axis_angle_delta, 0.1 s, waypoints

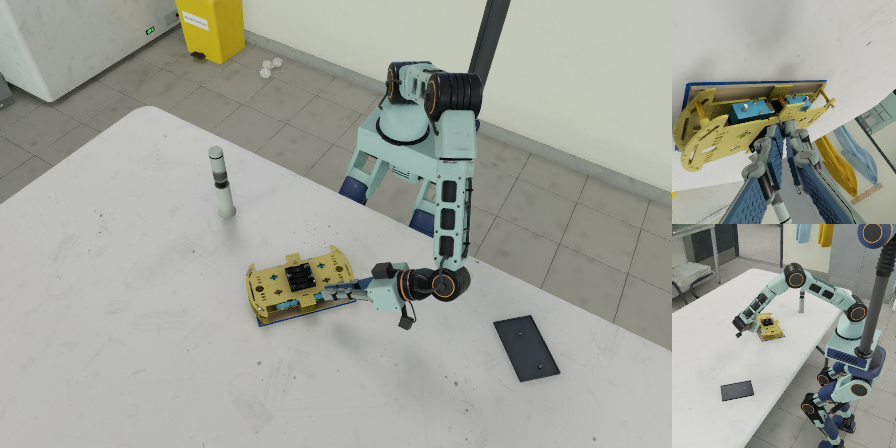R 552 95 844, 21 -81 -55, 96 7 28, 6. Base. Camera 1087 396 1830, -55 -31 -77, -52 85 3

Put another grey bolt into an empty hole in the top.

position: 1.7 -4.2 -0.5; rotation: -0.55 0.69 0.48 18.5; gripper: 0.5
base: 0.0 0.0 0.0
